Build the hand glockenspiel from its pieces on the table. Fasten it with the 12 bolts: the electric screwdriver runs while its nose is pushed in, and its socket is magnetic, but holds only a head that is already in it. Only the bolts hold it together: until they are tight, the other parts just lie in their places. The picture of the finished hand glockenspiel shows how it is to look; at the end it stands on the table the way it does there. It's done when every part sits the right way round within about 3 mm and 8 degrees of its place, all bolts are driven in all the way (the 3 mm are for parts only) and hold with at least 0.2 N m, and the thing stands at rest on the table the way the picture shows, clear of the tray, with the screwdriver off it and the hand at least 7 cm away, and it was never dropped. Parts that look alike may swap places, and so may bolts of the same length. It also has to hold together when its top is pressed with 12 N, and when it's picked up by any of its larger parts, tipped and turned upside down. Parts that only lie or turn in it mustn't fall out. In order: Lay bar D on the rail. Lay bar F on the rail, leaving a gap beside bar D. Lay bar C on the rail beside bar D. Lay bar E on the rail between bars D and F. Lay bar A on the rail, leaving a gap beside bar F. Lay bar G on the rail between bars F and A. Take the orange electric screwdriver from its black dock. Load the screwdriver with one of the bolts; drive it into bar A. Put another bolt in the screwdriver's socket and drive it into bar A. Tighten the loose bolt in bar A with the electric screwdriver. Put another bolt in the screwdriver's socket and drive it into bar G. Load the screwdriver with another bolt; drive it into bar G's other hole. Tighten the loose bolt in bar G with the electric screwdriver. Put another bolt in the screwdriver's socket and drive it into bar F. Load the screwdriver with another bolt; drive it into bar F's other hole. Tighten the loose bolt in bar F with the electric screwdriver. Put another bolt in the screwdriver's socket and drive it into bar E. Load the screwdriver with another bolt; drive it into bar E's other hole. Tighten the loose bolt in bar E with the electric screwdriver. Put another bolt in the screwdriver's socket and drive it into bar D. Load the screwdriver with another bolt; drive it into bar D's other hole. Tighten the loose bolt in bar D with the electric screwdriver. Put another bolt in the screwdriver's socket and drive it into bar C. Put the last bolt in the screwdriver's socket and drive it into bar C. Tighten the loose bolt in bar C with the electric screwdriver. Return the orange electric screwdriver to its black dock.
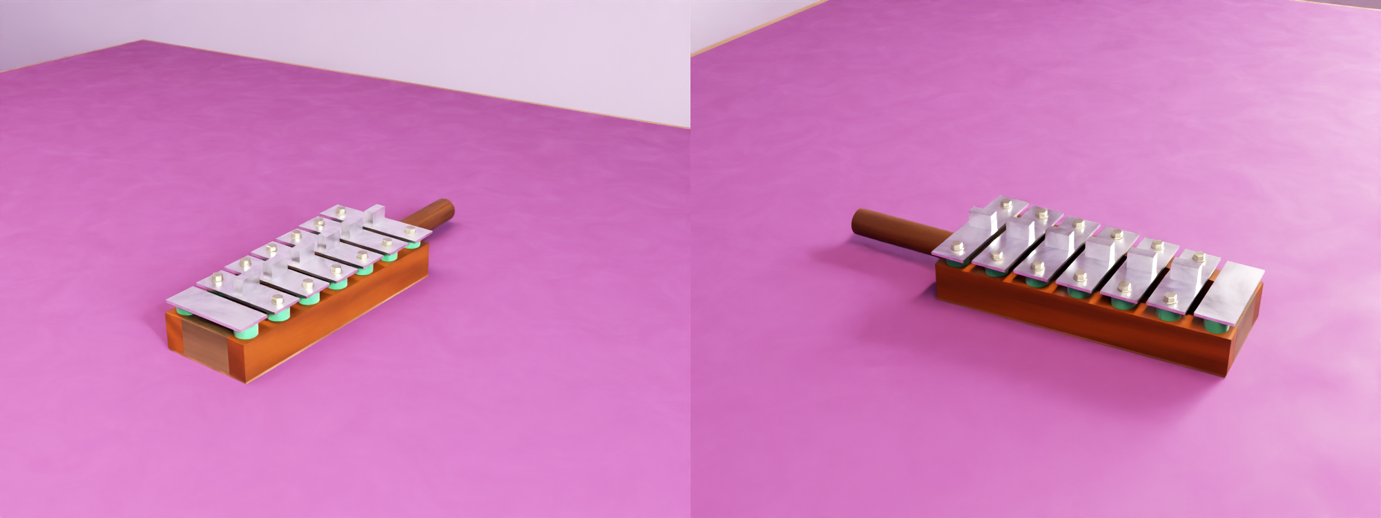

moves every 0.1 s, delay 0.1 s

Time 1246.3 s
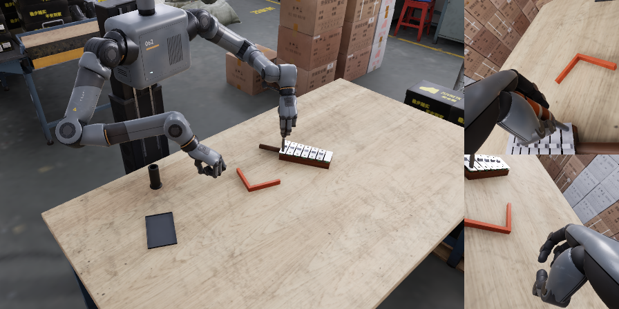C536 R481716510500600500598500480003t517533607i525560609m506544575r487541567e368678518 L551713577501600502494498600020t520474623i525438624m506437624r486457556e514671681

hold
hold
hold
hold
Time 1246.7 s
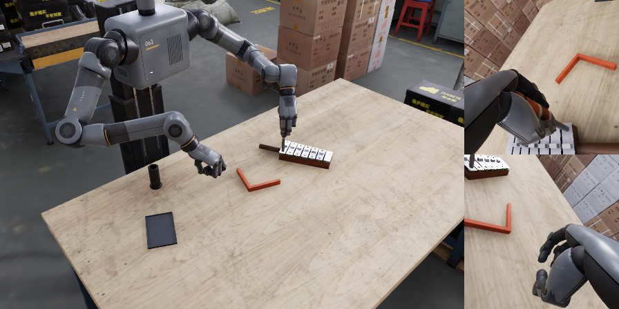C536 R481716510500600500598500480003t517533607i525560609m506544575r487541567e368678518 L551713577501600502494498600020t520474623i525438624m506437624r486457556e514671681

hold
hold
hold
hold
